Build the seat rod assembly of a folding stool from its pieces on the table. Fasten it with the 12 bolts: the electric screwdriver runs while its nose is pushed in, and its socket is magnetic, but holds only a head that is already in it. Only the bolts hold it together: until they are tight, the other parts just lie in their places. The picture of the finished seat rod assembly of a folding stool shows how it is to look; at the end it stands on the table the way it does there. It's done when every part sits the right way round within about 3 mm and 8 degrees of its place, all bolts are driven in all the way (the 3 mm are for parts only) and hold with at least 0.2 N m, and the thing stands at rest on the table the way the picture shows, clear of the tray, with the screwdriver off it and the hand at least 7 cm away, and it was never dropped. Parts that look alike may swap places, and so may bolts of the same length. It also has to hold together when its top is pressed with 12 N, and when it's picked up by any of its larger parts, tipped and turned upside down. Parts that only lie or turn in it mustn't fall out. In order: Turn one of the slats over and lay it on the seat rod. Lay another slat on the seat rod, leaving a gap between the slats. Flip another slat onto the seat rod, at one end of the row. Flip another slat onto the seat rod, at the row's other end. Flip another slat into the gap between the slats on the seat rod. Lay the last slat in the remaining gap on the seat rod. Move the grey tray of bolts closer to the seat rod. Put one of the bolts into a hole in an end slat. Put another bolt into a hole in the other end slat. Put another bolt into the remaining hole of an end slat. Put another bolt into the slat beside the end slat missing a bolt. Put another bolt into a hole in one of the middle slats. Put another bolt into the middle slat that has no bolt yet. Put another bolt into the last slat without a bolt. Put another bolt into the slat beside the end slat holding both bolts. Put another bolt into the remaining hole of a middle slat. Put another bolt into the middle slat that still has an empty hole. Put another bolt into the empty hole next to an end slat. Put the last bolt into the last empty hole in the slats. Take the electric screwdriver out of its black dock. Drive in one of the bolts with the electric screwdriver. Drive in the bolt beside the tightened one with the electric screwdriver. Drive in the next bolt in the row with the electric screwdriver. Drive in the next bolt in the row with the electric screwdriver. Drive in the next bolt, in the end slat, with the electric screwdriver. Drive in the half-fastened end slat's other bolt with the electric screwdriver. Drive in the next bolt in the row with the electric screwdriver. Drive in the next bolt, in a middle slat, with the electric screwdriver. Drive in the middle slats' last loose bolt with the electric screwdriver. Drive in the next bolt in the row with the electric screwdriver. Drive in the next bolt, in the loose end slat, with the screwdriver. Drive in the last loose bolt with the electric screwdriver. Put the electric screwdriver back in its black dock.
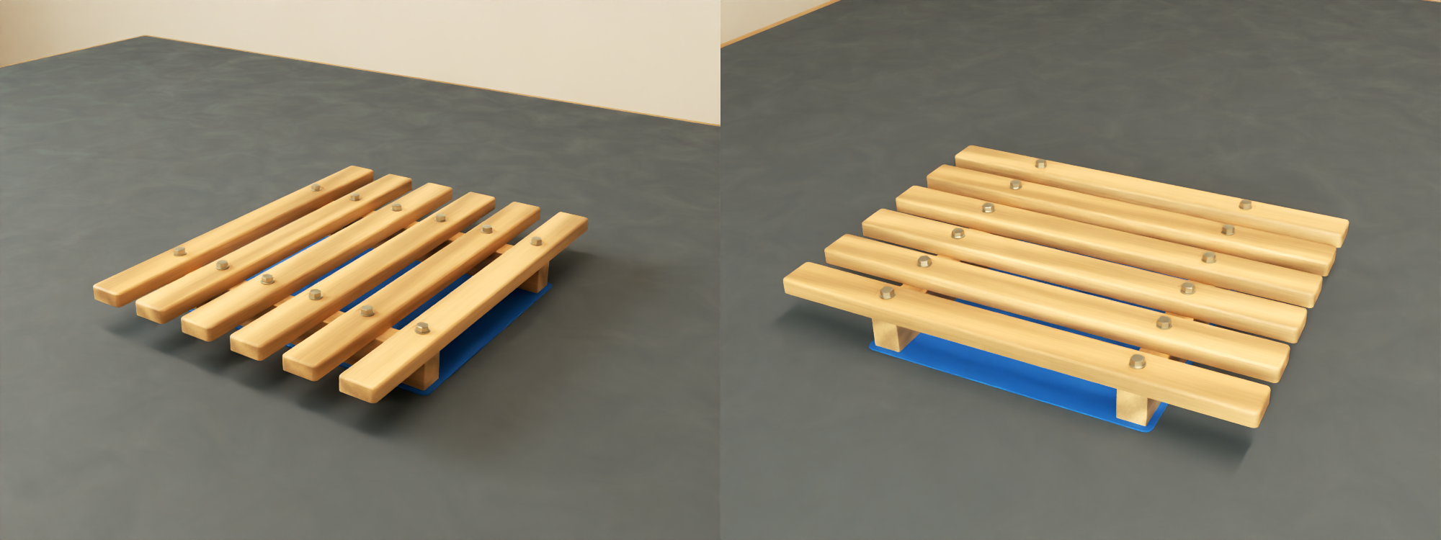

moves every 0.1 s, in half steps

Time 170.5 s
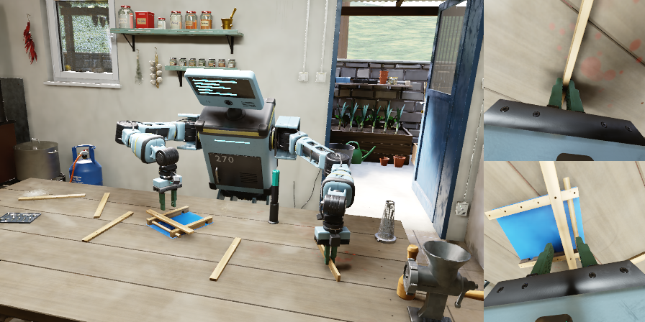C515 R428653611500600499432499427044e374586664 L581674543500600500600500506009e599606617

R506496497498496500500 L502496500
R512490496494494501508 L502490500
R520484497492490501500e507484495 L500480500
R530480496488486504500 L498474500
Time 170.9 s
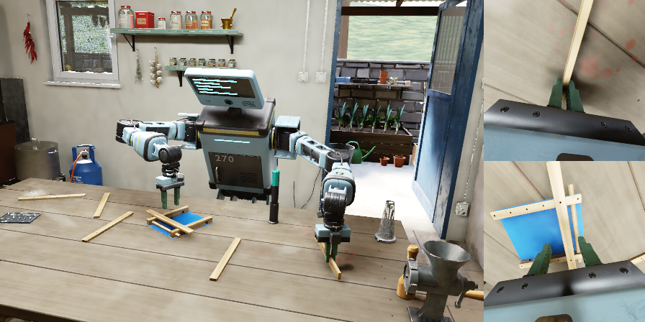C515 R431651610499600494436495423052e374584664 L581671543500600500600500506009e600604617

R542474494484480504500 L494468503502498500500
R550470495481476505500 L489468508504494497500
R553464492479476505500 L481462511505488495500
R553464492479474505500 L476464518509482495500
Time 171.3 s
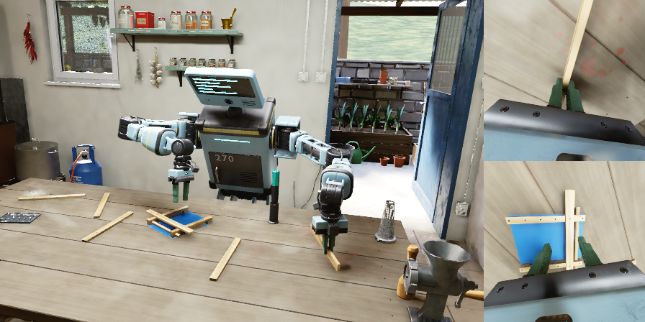C515 R443644609497598479452481415052e378580660 L578663545503600503599497513009e600601617

R556464494478472503500 L467468525511476492500
R558464495478474503500e524474484 L460472530513472492500
R560464493479474505500 L456472533515468492500
R561468491479474505500 L457474535515468490500
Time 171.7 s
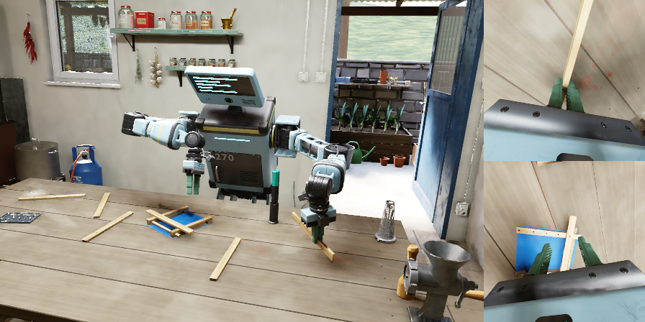C515 R456636607500593463471465411052e384575656 L569657552507599514593488535009e597597615

R561472491479474505500 L457476537515468490500
R563468491479472505500e536478483 L455472535515468490500
R564468493479472505500 L450474534515468490500e478492485
R562470493479474505500 L450476534515468490500
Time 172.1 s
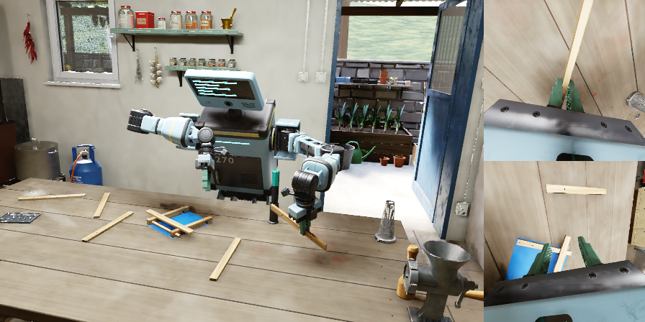C515 R470629605505586449491449414052e392571652 L559652560510596527580476554009e592596612

R561468491476474504500 L450472532513468492500
R562474493478474503500e536480485 L451480536515468492500e474488490
R562480493479474505500 L449484536517468491500e472478490
R560484493481476505500 L448482534515468490500e472472490
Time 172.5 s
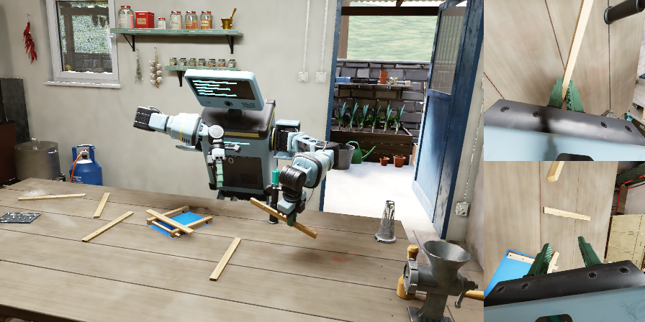C515 R483624603514576437510436424052e400568649 L548647567509591540563464569009e587592610

R551490492484480504500e532496485 L450480534515468490500
R543488488486484502500 L448474534513468492500
R529500490490490501500 L449482536515466492500e479486495
R519506493494494501500 L449488538515468490500
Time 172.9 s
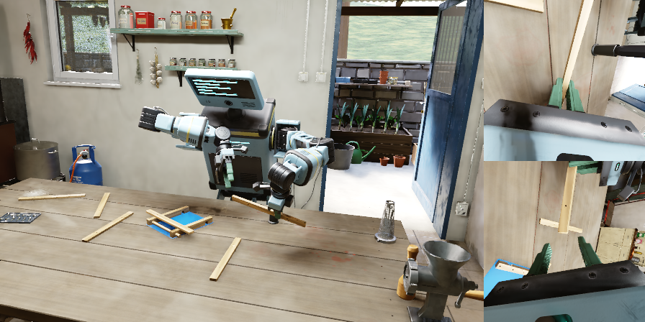C515 R492622601519571432519429432052e406567646 L537643575504586551541452578009e581588609

R509502493 L446480534515468490500
R501504496500498500500 L447482536515468490500
L447484536515468492500
L445486537515468492500
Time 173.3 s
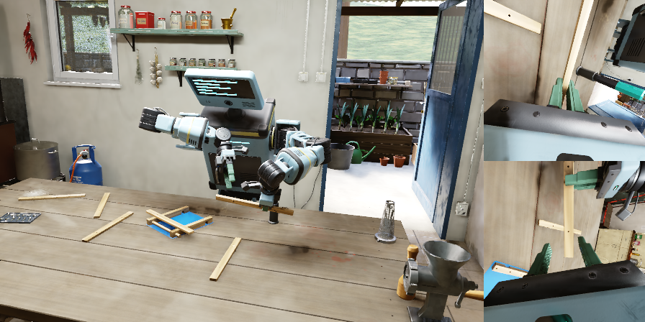C515 R492623600520570432520429432052e407568645 L525639583497580560517441579009e578588608

L445488537515468490500
L445488537513468490500
L446488534513468492500e496494499
L450488532513470492500
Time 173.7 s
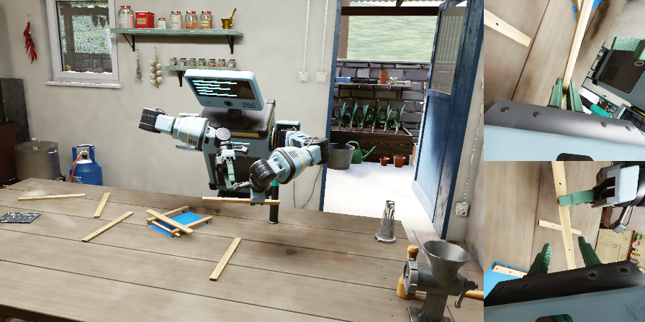C515 R492623600520571432520429432052e407568645 L513637591488574566493433574009e576588607

R500500500 L459492524511474492500
L466492517507480495500
L478496513506486497500
L485498508504492499500
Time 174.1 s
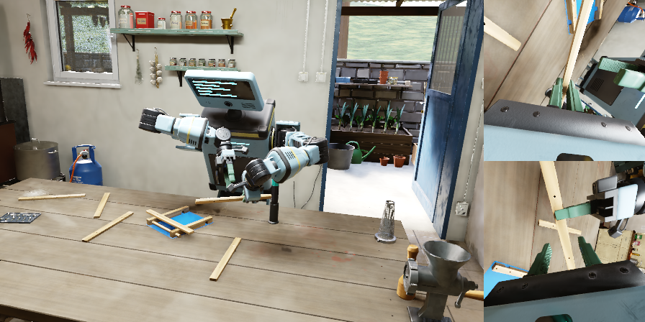C515 R492623600520570432519429432052e406569645 L506635595481571568481430568009e575588607

L494500503502496500500
hold
hold
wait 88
R500502500500500500484
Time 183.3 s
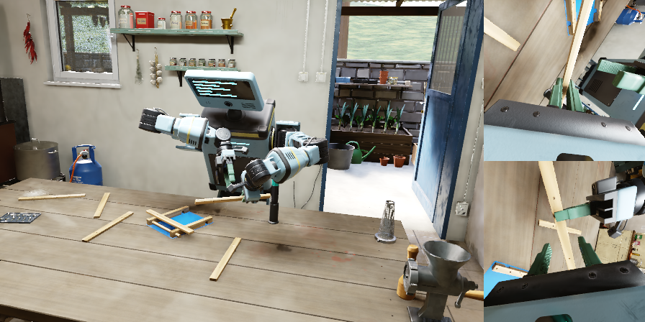C515 R492623600520570432519429432052e407569645 L506635595481571568480429568009e575588607

R501506496
R504512489
R507522481498502500500e513508492
R508530474
